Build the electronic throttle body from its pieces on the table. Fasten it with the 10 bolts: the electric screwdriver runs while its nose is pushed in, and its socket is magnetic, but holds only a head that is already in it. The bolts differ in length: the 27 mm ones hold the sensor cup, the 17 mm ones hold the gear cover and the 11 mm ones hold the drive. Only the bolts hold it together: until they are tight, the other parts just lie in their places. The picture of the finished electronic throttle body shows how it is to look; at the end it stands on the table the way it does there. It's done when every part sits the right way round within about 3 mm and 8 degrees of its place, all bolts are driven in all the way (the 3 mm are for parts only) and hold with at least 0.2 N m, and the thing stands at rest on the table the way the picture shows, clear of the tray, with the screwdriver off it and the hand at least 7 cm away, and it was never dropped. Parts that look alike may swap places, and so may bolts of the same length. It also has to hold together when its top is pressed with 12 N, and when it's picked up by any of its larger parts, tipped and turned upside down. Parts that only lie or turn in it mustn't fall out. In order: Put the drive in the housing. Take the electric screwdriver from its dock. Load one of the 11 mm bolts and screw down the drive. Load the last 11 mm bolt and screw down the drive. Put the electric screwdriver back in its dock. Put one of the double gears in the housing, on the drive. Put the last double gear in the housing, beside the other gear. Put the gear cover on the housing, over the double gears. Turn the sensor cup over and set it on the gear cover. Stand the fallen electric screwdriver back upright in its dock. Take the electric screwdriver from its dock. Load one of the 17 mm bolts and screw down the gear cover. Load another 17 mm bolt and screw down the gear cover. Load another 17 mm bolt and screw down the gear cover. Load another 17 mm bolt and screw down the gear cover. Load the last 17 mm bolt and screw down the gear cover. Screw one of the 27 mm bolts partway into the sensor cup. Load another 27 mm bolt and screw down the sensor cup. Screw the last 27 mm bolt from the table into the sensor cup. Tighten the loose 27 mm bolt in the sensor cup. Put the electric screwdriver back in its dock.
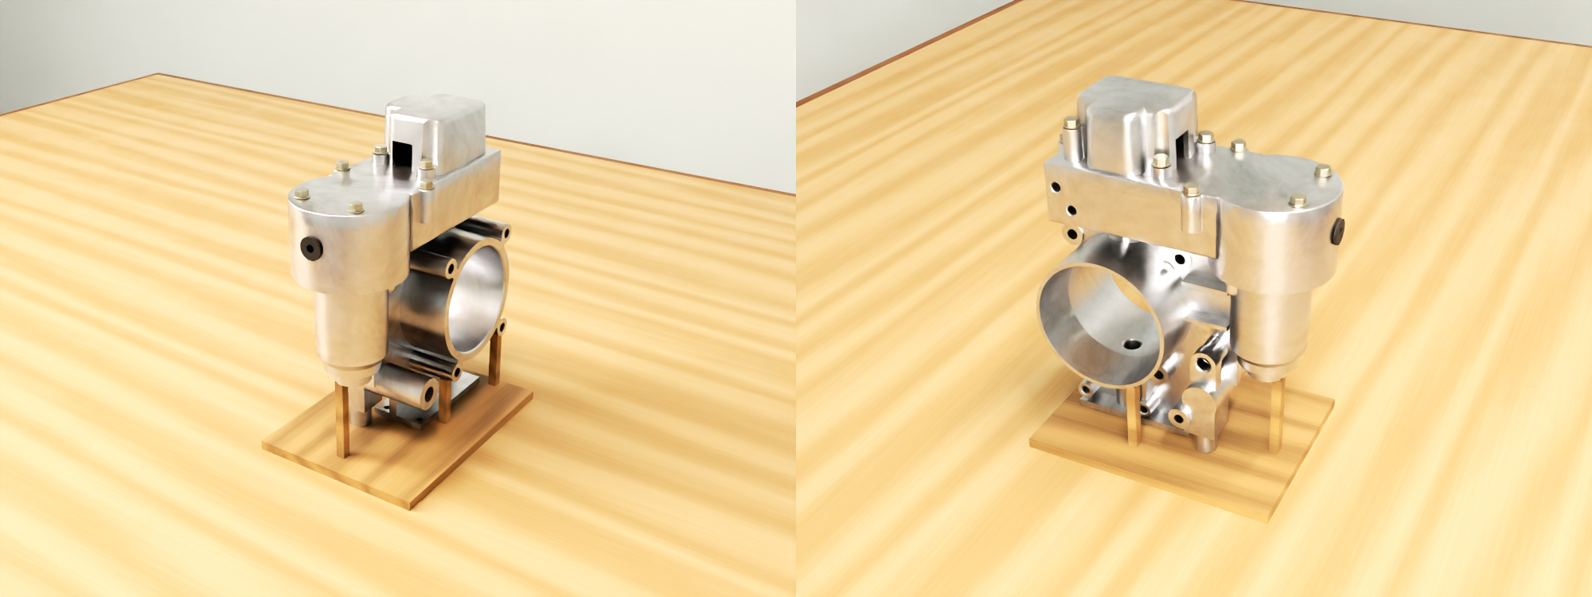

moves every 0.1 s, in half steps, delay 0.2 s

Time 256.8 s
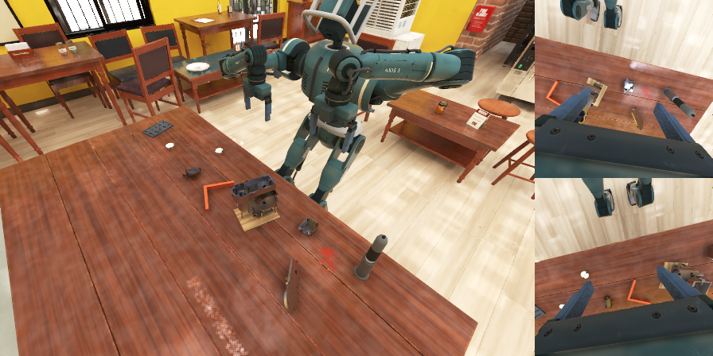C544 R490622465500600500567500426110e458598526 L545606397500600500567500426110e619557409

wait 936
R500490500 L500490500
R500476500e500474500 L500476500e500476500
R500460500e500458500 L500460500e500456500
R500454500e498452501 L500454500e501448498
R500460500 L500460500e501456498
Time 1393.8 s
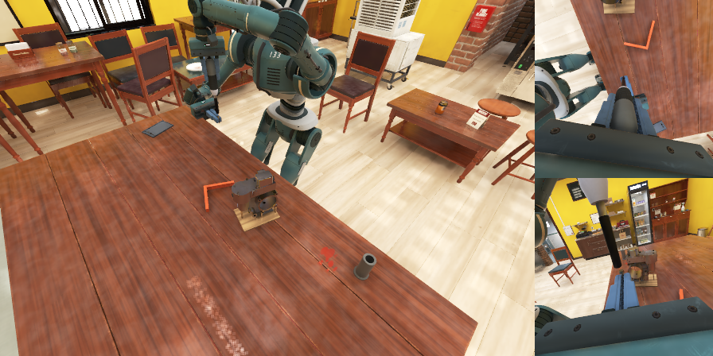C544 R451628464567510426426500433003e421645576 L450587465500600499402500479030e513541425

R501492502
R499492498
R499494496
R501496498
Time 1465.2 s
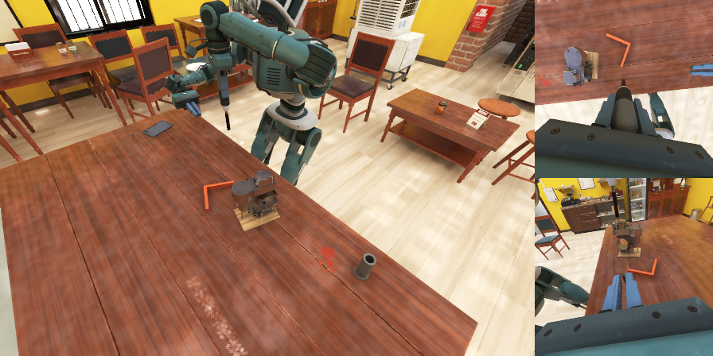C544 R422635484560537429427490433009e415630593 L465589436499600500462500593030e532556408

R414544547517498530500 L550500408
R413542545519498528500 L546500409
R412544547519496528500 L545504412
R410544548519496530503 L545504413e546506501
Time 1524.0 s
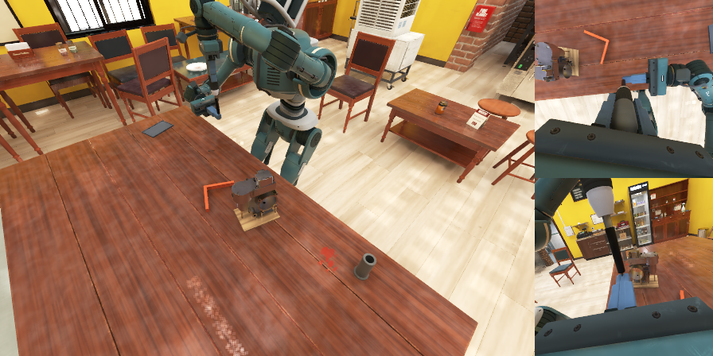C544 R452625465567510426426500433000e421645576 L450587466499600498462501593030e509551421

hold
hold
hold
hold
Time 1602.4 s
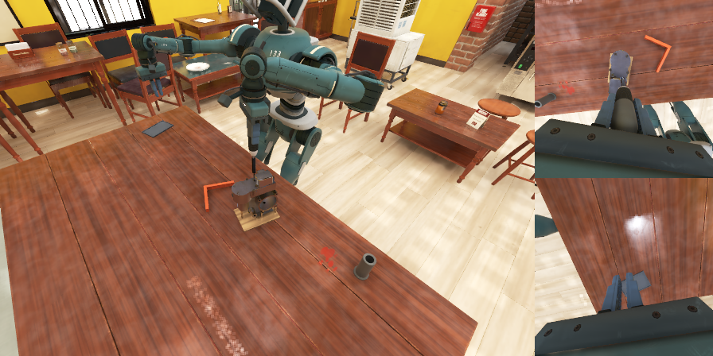C544 R375626513501600499426500433010e397594581 L489606399496600498462500593030e564571403

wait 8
L501504498
L501504496
L501504496
L501504496
L501504498
L504504499
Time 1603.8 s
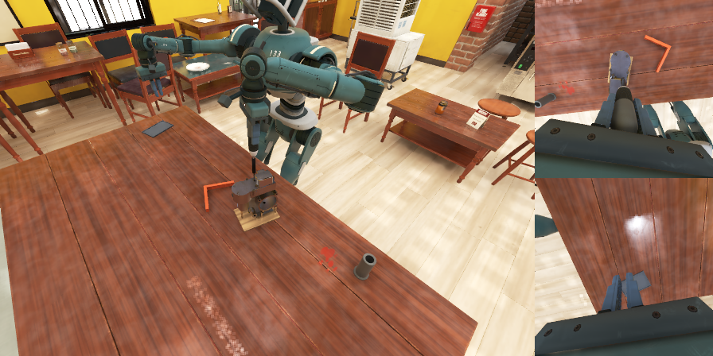C544 R375626513501600499426500433010e397594581 L489606399496600498462500593030e564571403

L504504501
L501504504
L499504504
L496504501
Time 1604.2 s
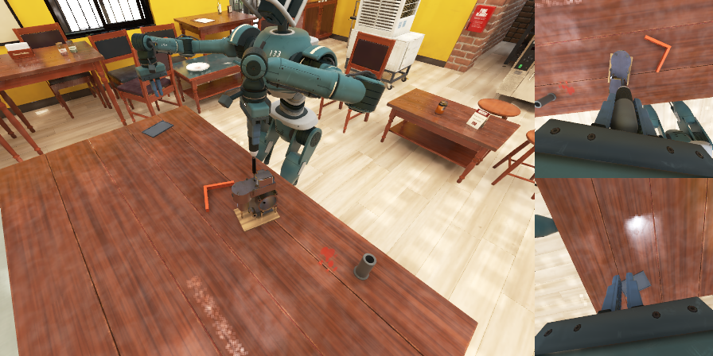C544 R375626513501600499426500433010e397594581 L489606399495600498462500593030e564571403

L495502497
L494504495
L499504496
L503504495
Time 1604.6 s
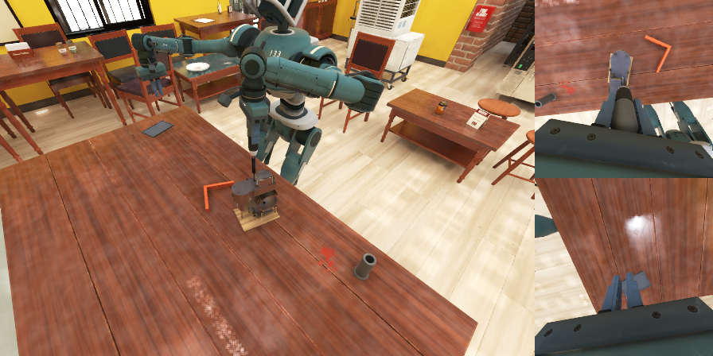C544 R375626513501600499426500433010e397594581 L489606399496600498462500593030e563571403

L505504496
L506504498e509496503
L502504501
L499502502
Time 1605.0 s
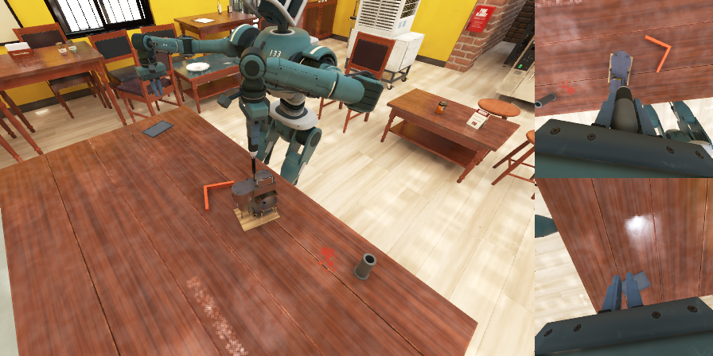C544 R375626513501600499426500433010e397593581 L489606399496600499462500593030e563571403

L499500502
hold
hold
hold
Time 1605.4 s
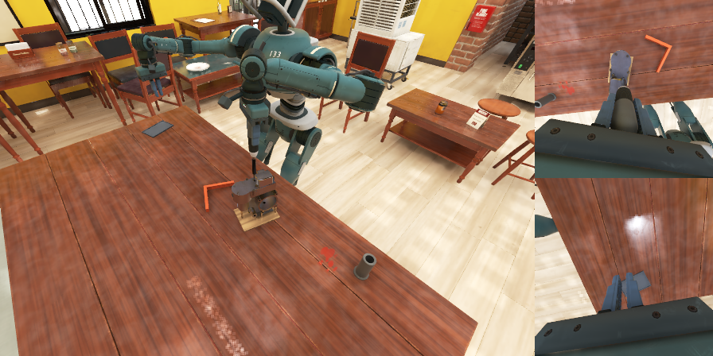C544 R375626513501600499426500433010e397594581 L489607399496600498462500593030e564571403

hold
hold
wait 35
L500502500
L498508501
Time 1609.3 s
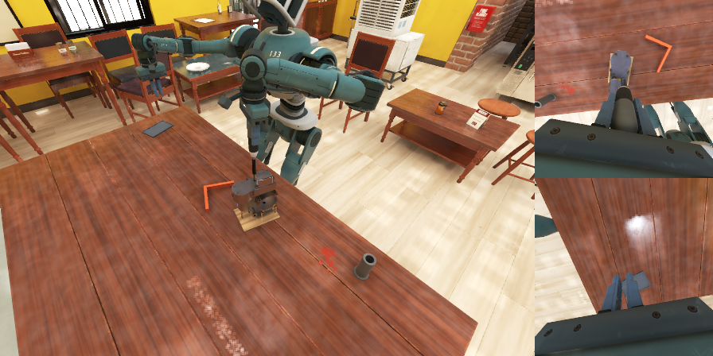C544 R375626513501600499426500433010e397594581 L489607399496600498462500593030e564571403

L498512501
L500512500
L500512500
L500512500
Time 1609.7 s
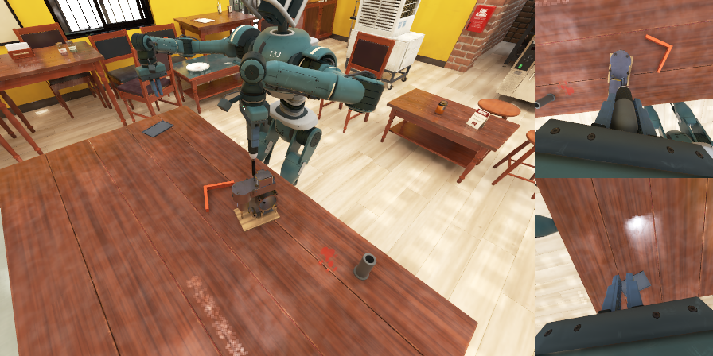C544 R375626513501600499426500433010e397594581 L489609399496600498462500593030e564571403

L500512500
L500512500
L500514500
L500514500
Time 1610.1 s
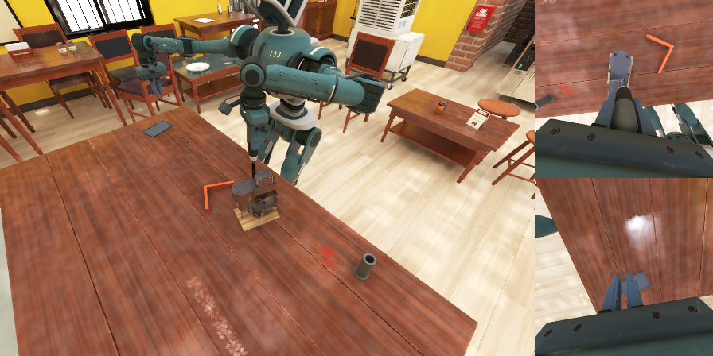C544 R375626513501600499426500433010e397594581 L489611399496600498462500593030e564572403

hold
L500510500
L500512500
hold
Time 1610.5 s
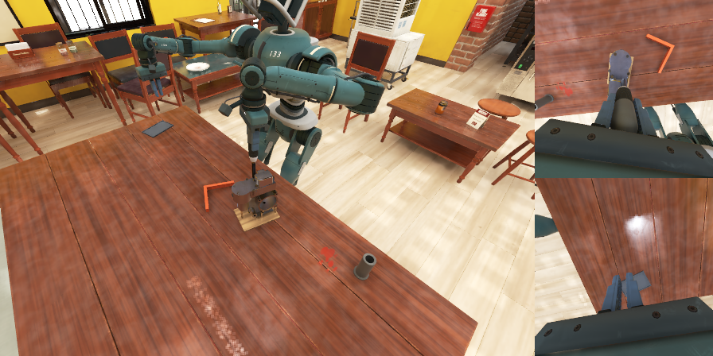C544 R375626513501600499426500433010e397594581 L489612399496600498462501593030e564572403

L499512498
hold
L499512498
hold
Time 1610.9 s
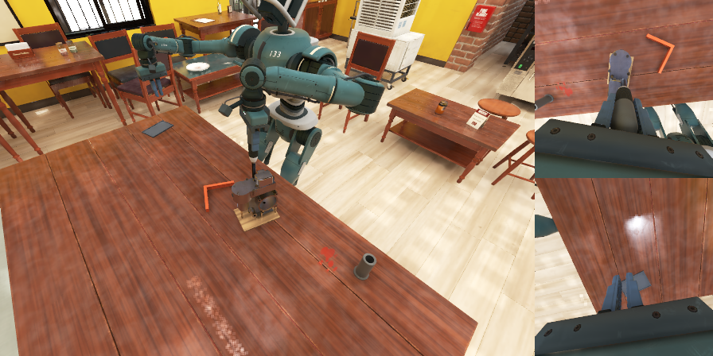C544 R375626513501600499426500433010e397594581 L489612399496600498462501593030e564573403

L500512500
hold
L500514500
hold
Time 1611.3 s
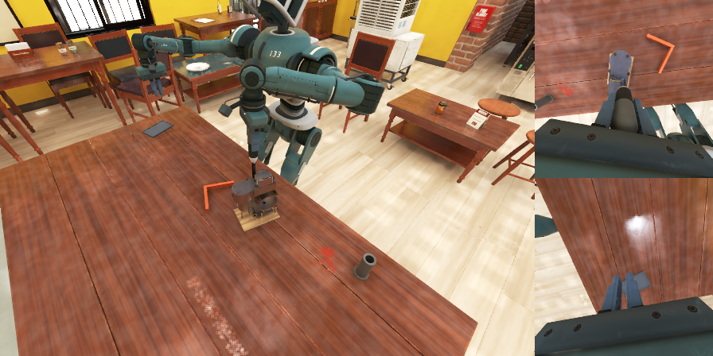C544 R375626513501600499426500433010e397594581 L489612399496600498462501593030e564573402

L499512498
hold
L499512498
hold
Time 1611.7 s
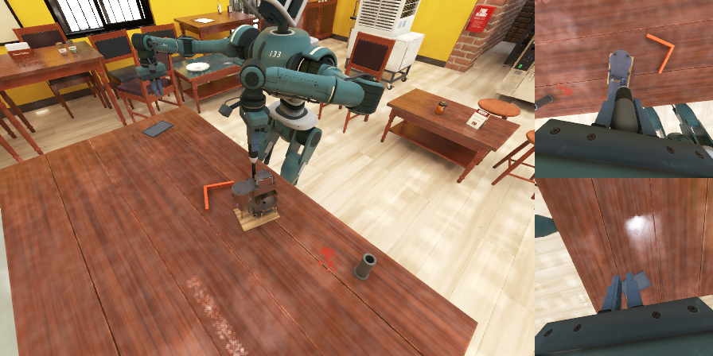C544 R375626513501600499426500433010e397594581 L489613399496600498462501593030e564573402

L500514500
hold
hold
L499512498
